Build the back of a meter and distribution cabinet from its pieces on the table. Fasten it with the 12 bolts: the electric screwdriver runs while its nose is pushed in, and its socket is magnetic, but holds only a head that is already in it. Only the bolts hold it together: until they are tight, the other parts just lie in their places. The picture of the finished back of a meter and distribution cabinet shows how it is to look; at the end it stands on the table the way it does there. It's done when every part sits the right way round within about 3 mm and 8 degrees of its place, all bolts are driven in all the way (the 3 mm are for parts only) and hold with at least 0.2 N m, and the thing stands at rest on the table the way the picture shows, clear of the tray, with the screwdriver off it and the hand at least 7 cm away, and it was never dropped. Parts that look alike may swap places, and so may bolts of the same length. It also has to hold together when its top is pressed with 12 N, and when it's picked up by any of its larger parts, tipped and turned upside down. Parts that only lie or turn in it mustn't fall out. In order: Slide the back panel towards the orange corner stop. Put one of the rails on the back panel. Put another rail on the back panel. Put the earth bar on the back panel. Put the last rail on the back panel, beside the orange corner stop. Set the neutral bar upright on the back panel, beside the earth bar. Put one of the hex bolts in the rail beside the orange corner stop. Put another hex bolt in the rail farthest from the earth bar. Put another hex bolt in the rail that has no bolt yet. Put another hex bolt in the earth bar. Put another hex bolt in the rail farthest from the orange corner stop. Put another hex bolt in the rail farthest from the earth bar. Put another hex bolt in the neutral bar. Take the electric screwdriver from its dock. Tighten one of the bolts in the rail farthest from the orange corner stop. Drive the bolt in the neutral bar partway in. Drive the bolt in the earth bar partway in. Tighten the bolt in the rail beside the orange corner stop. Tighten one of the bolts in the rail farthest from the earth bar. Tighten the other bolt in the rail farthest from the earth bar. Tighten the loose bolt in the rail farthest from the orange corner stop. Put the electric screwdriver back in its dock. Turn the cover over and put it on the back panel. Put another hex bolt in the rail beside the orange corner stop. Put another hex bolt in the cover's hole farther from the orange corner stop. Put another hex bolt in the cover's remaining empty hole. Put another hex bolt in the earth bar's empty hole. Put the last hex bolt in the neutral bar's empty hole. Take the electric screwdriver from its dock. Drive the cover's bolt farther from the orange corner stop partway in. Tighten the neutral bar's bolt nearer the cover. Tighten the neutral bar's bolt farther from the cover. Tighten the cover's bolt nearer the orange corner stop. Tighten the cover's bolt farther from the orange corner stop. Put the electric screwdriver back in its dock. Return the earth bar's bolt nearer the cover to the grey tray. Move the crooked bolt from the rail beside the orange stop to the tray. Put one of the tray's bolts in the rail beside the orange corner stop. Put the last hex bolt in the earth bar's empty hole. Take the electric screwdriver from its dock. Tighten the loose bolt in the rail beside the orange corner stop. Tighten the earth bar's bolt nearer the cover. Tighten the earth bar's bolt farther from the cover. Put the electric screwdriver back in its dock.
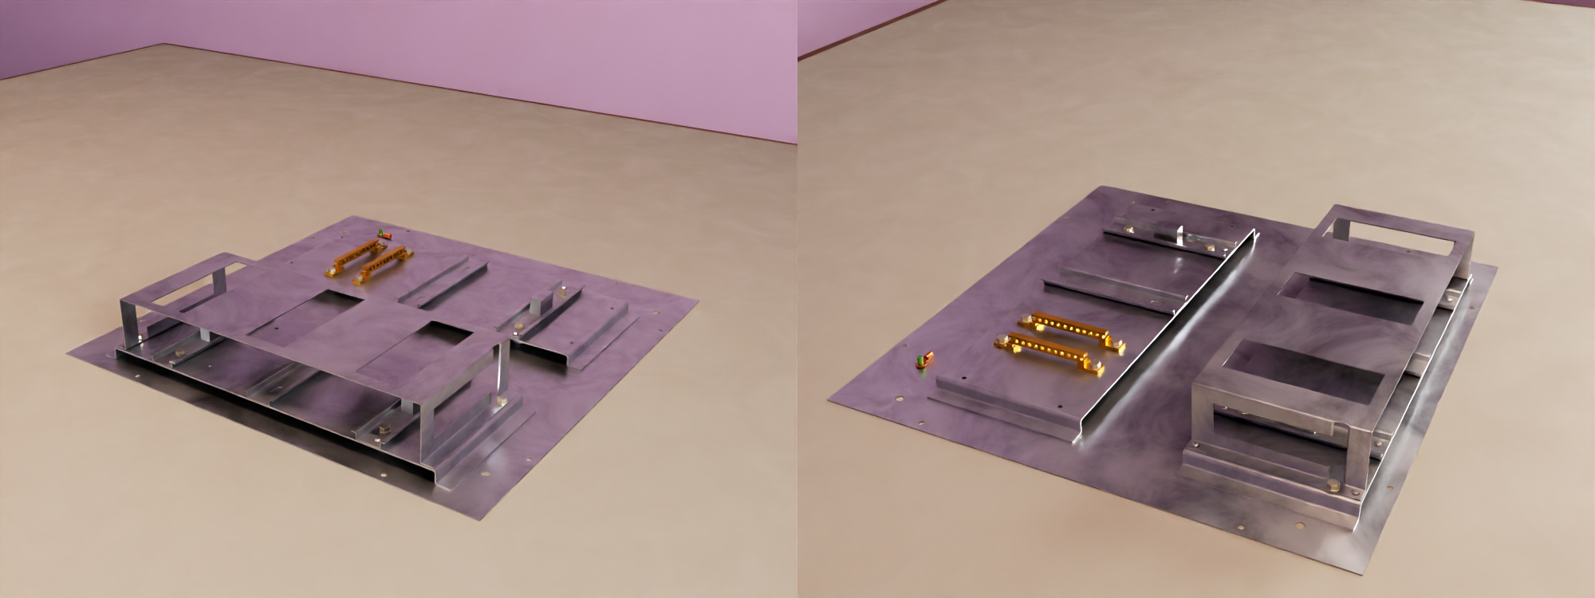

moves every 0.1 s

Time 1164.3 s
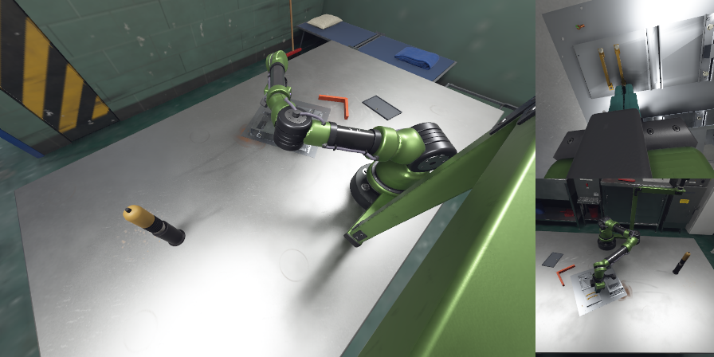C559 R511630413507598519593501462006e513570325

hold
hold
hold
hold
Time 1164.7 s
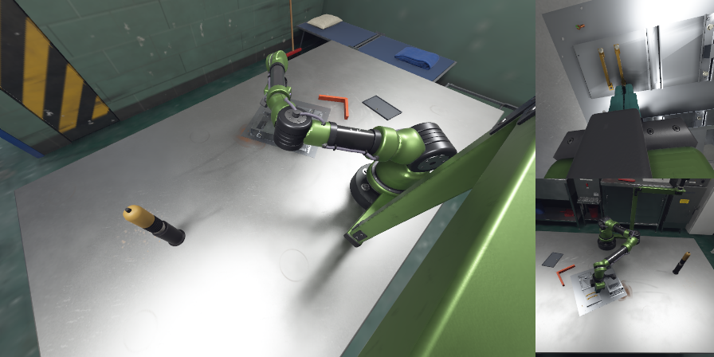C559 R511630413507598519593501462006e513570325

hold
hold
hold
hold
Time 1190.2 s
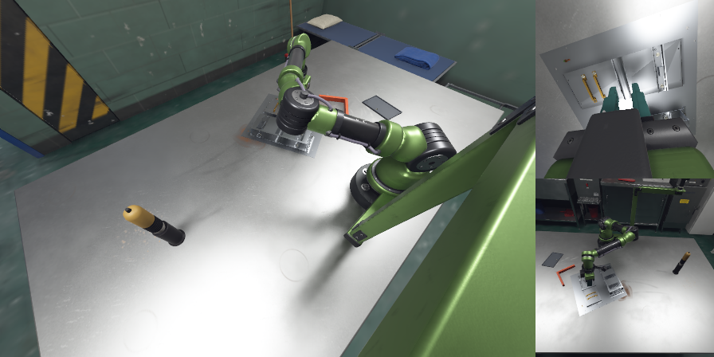C559 R530620416506599515588501453026e515561330

R552493506498508501500
R553494506498508501500
R554496505497508501500e511489527
R554498505497508501500
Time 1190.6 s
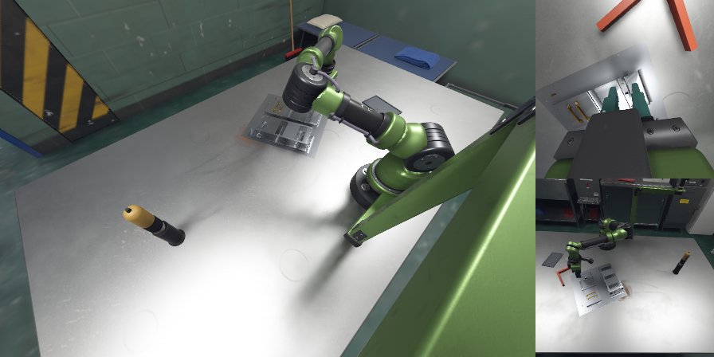C559 R554617418506599510582501442026e519555341

R553499506498508501500
R554501506498508501500
R554502506498508501500e520496535
R554504505498508501500
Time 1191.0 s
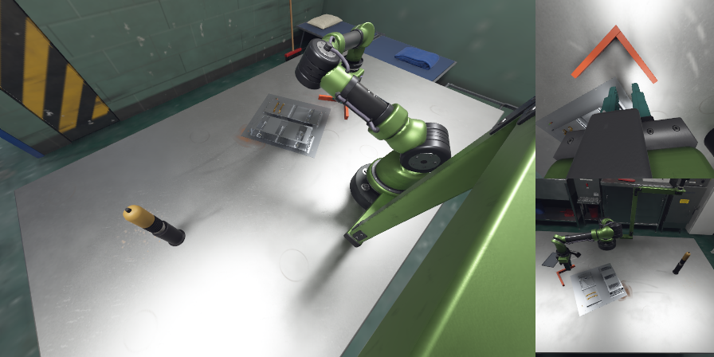C559 R578618421505600506574501433026e527551356

R554506504498508501500
R553507504498508502500
R551508504499508502500e531504535
R551510504499508501500
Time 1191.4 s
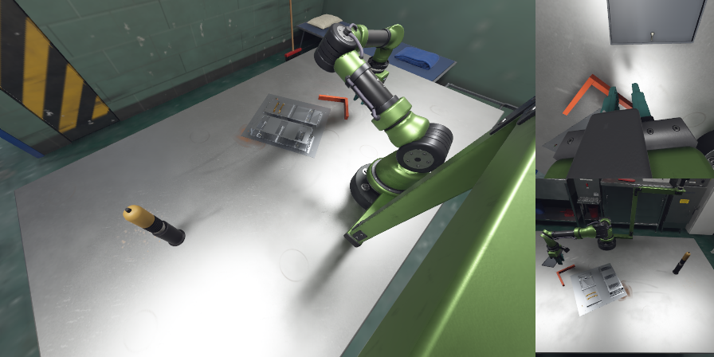C559 R601621423502600503565501424026e541551373

R550512504498508501500
R546513504499507501500
R540512504499506501500
R526512503499504501500
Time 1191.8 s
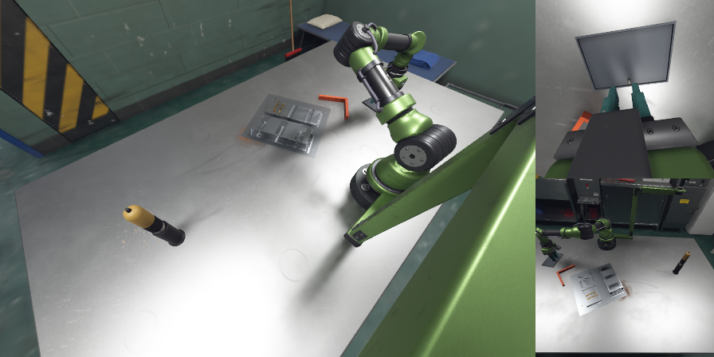C559 R622626424500600500556500417026e556553385

R512511502e508511508
R503507501
hold
R500500500
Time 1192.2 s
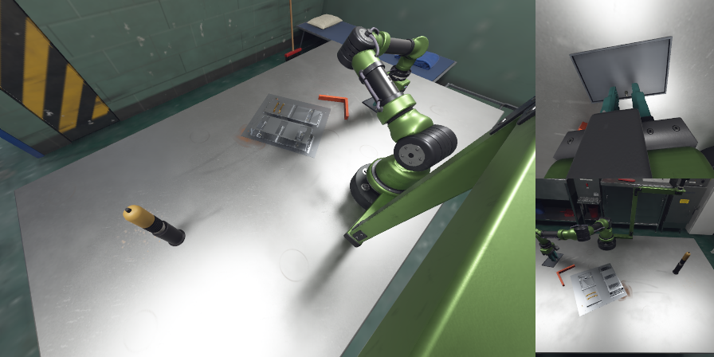C559 R625630425500600500555500417026e559557387

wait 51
R500500500500500500492
R500501500500501500500
R501503500
R502505500500501500500
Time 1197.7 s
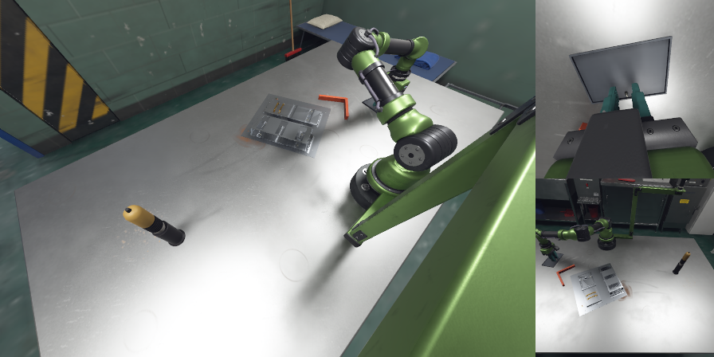C559 R625630425500600500554500416024e559557387

R501506500501501500491
R500504500
hold
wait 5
R500500500500500500497
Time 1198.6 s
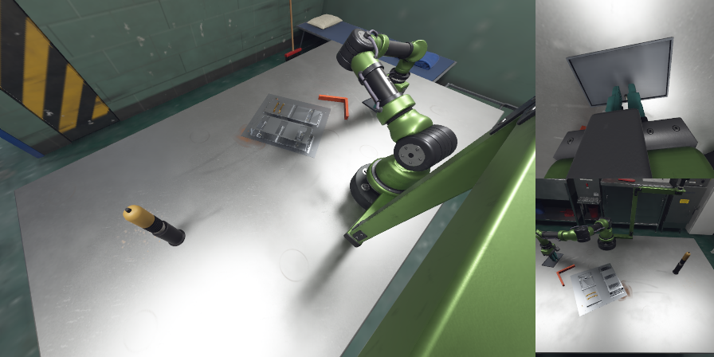C559 R625632425500600501554501416015e559558388

hold
hold
R500500500500500500497
hold
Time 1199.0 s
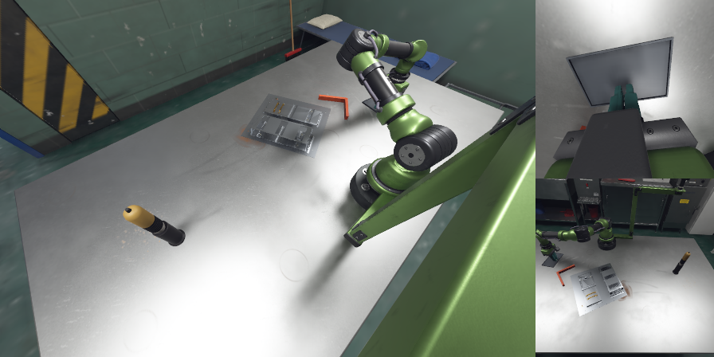C559 R625632425500600501554501416007e559558388

R500500500500500500497
hold
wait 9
R500497500500501500500
R500494500500503500500
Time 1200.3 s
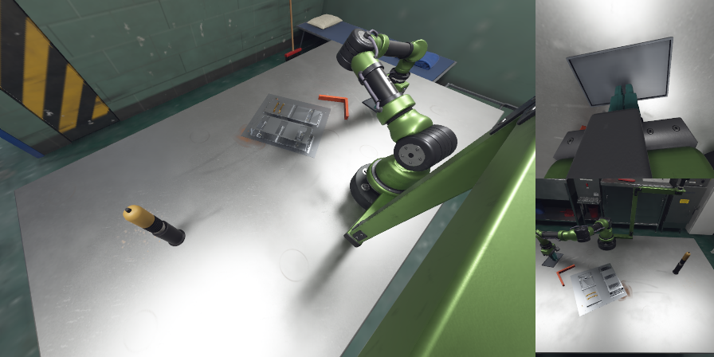C559 R625631425500600501553501415006e559558388

R500494500500508500500
R501496501499515500500
R503498502499521500500
R503500503500525500500
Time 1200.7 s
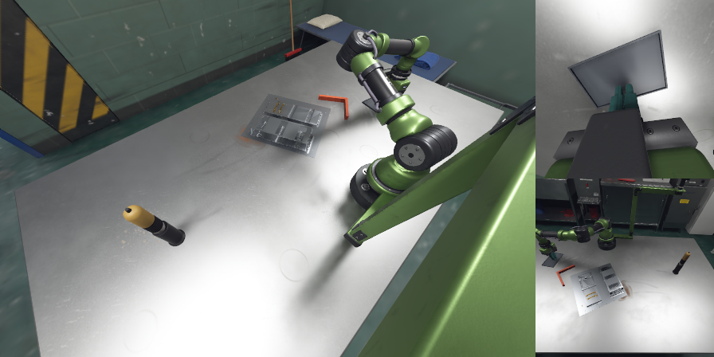C559 R626629425500600500534500406006e559559388

R503501503501523500500e499514503
R503502502500519500500
R501504501500513500500
R500506501500507500500
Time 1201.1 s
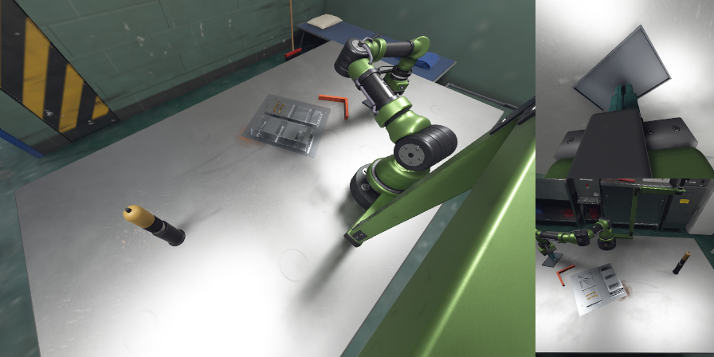C559 R627630426500600500505500400006e559564389

R500505500
hold
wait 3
R500500500500500500507
hold
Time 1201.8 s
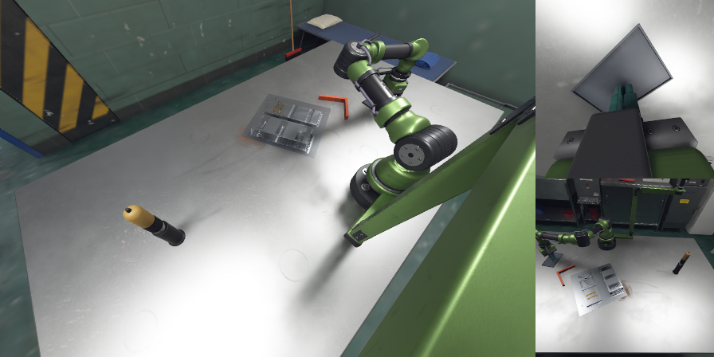C559 R627631426500600500503500400006e559565389

hold
hold
hold
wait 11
R500498500
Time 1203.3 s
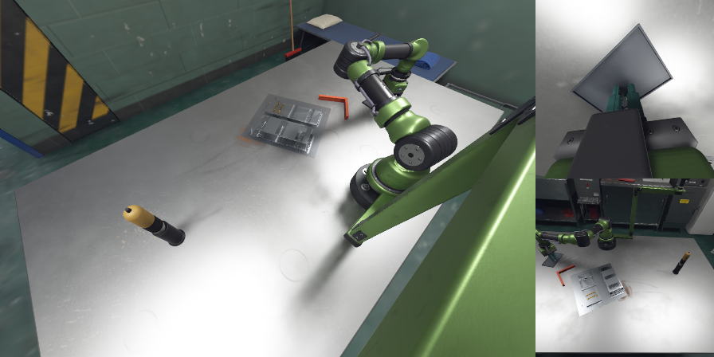C559 R627631426500600500503500400013e559565389

R500495500500500502500
R499494500500500507513
R498496500500500515500
R498497500499500522500
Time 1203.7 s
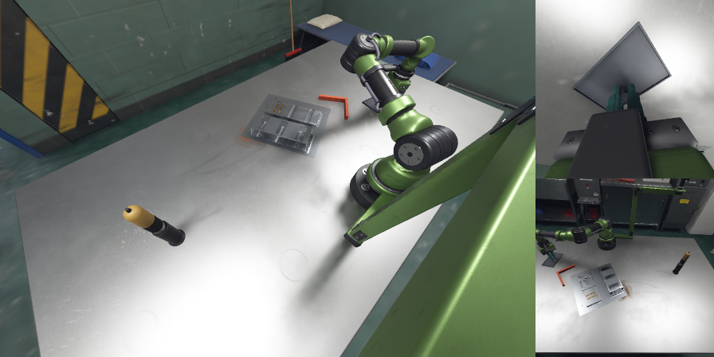C559 R626630426488599500503500400013e565560391

R497497500499500528500
R496497500499500532500
R496497501499500533500e564496502
R496496501499500532500
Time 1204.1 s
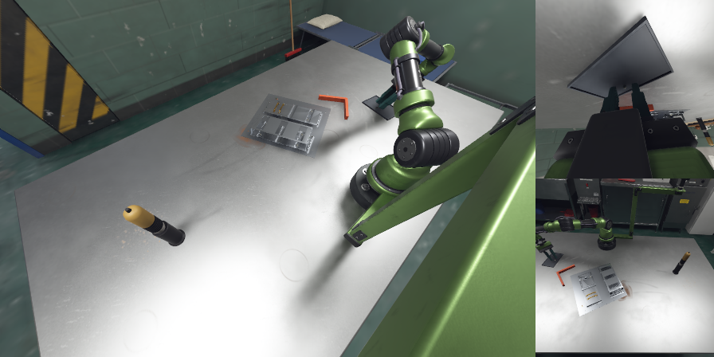C559 R625628426445583498503500400026e592554393

R496497500499500532500
R497497500500501530500
R498497499500501526500
R498497500500500520500
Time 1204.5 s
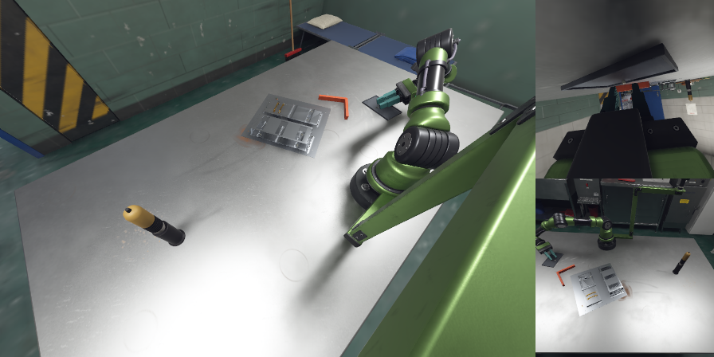C559 R623627426414551497503500400026e617559390

R499498500500500513500e519515496
R499499500500500507500
hold
hold
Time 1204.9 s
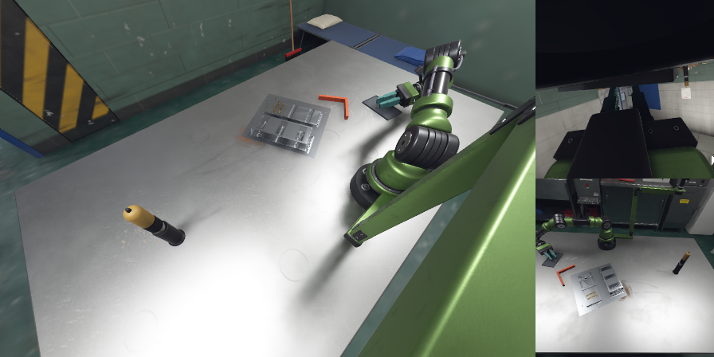C559 R623626426408539497503501400026e622563388

hold
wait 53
R501501500499500500492
R501503499499499500500
R500506499500498500500
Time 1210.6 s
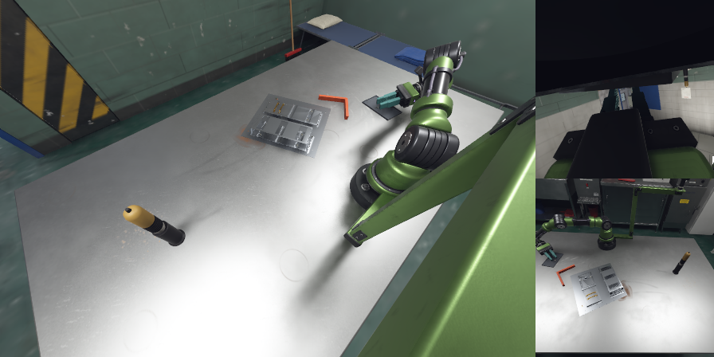C559 R623627426408539496504500400026e623564388

R500507500
R500506500e497507503
R500503500
hold
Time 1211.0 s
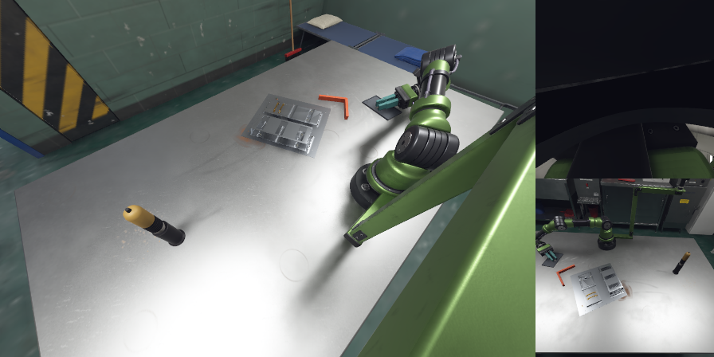C559 R623629426408539495505500400018e622566389

hold
R500502500500500499492
hold
hold
R500502499500500500500
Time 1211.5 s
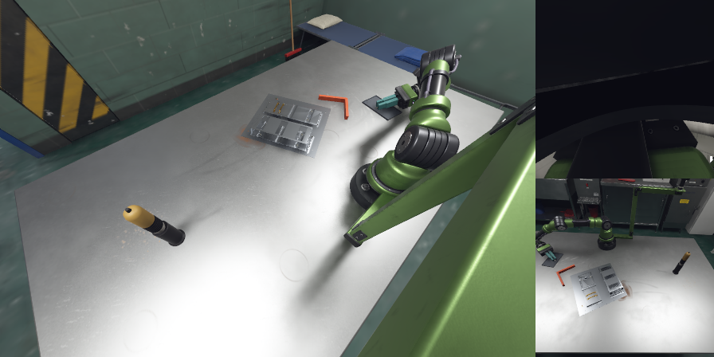C559 R623629426408540496505500400010e622566389

hold
hold
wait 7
R499502499500500499497
hold
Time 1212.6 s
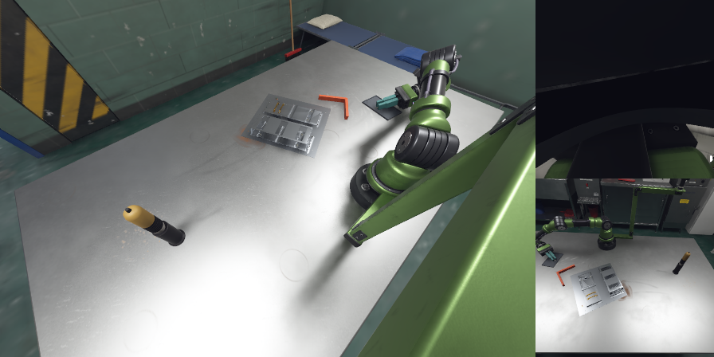C559 R623629426408539496504500400010e622566389

hold
R500502500500499500508
hold
R500502499500500500497
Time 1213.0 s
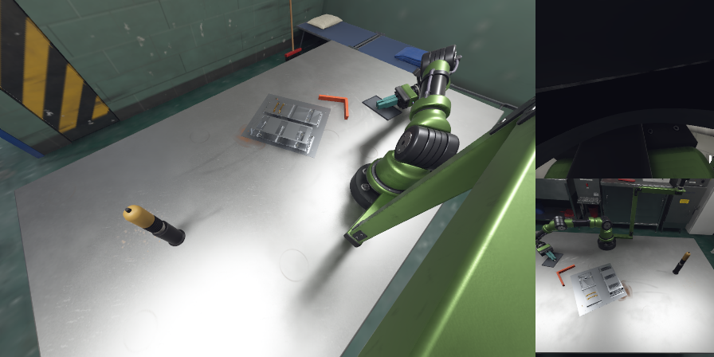C559 R623629426408539495505500400007e623567389

hold
hold
R500502499499500499497
R500500500500500500500
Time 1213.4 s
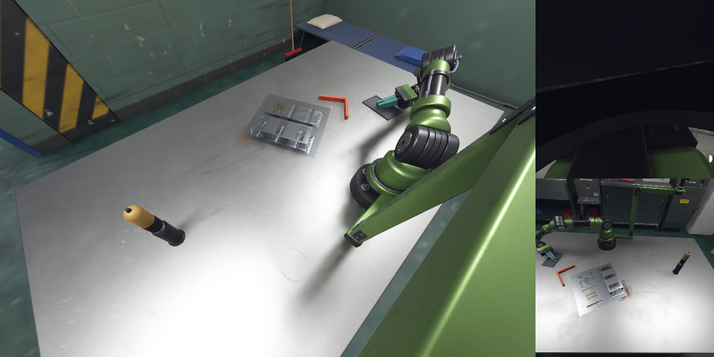C559 R623629426408539496505500400006e622566389

hold
hold
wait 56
R500499500500500500497
R499495500
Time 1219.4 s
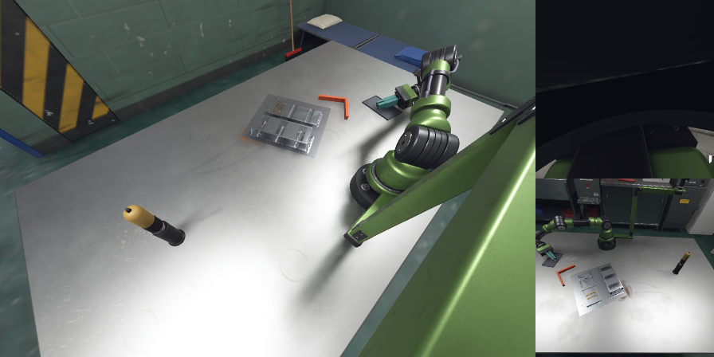C559 R623629426408539496505500400006e623566389

R497491500500499499500
R487489498501496496500
R475488497501493492500
R465487497501491489500
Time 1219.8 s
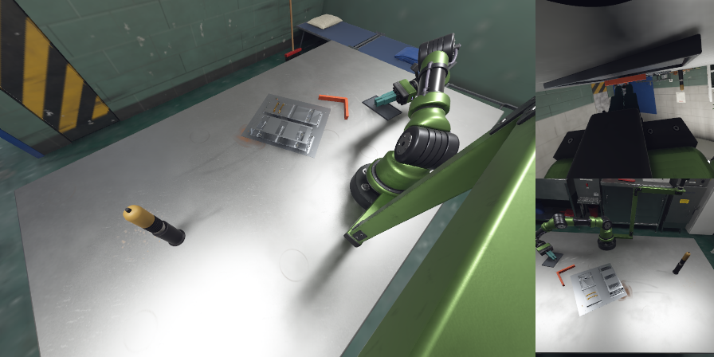C559 R617624426411545491510501401006e615559390

R458487497502489486500e446469503
R455488497503487485500
R454490497504487485500
R453492496504487486500
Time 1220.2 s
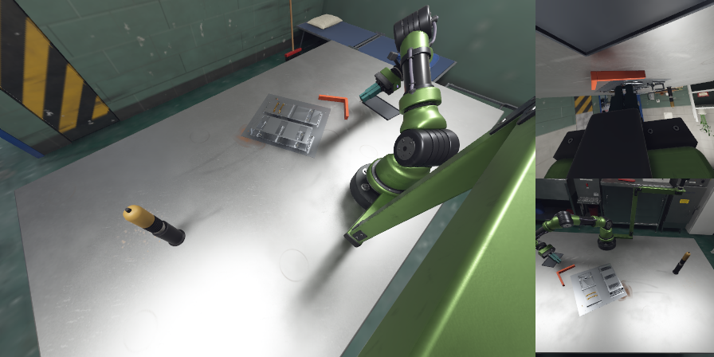C559 R598619424426564479528501404006e589546390

R453493495505487486500
R454495496506487486500e440489480
R454497496507487486500
R453499496507487486500
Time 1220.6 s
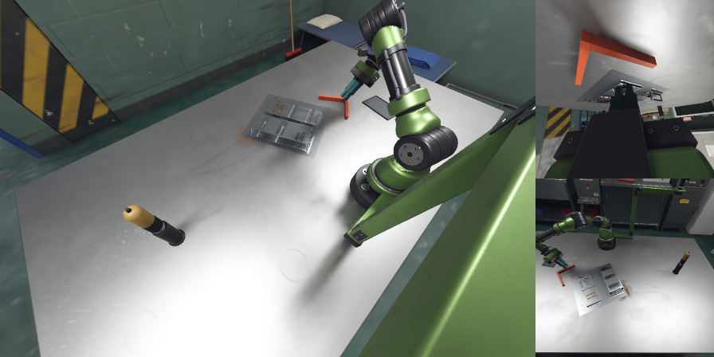C559 R577617422447580473547502412006e562541381

R452500497508488487500
R452499497509487488500
R451499496509487488500e455504464
R451500496510487488500
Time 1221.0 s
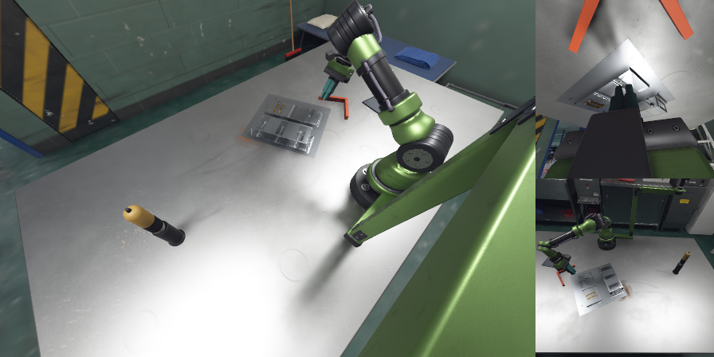C559 R556616421469592477564502423006e541541367

R452503497511487489500
R452504497512487490500
R452506496512487490500e468518462
R452507496512488491500
